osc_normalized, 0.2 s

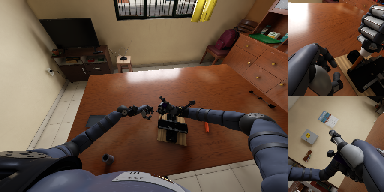R 417 -22 216, -74 62 26, 66 74 13, 0, tips 68 95 78, 21 33 75, 6 28 64, -11 26 57, -27 35 69. L 464 8 73, -20 -76 -61, -97 26 0, 3, tips 18 -34 106, 18 -60 108, 7 -44 74, -10 -40 66, -22 -39 59. Base. Head 9 50. Camera 125 13 692, 63 10 -77, 16 -99 0

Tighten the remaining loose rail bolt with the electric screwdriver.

[0.000, -0.002, 0.004, 0.000, 0.000, 0.000, 1.00, 0.000, 0.000, 0.000, 0.000, 0.000, 0.000, 0.000, 0.000, 0.000, 0.000, 0.000, 0.000, 0.000, 0.000, 0.000, 0.000, 0.000, 0.000, 0.000, 0.000, 0.000, 0.93, 0.000, 0.000, 0.000, 0.000, 0.000, 0.000, 0.000, 0.000, 0.000, 0.000, 0.000, 0.000, 0.000, 0.000, 0.000, 0.000, 0.000, 0.000, 0.000, 0.000]
